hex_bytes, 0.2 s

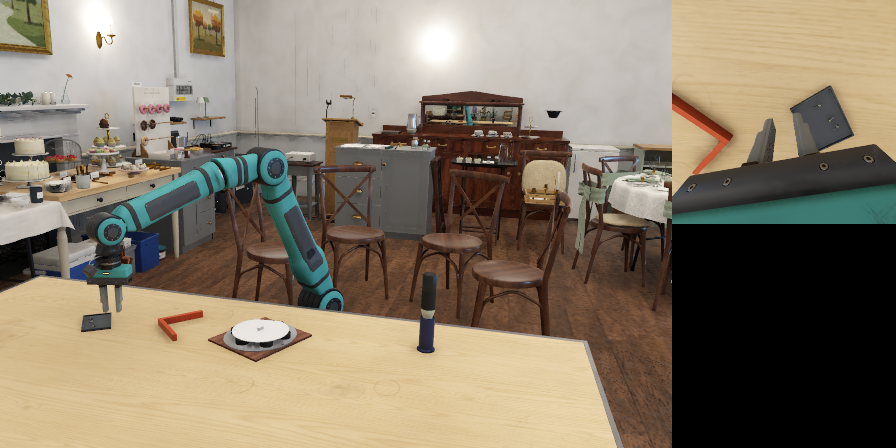R -614 604 1521, 1 100 -1, -100 1 -1, 26. Base. Camera 671, 0 23 97, 100 -2 0

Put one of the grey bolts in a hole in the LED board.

7F197887F8047FF924C44800800800
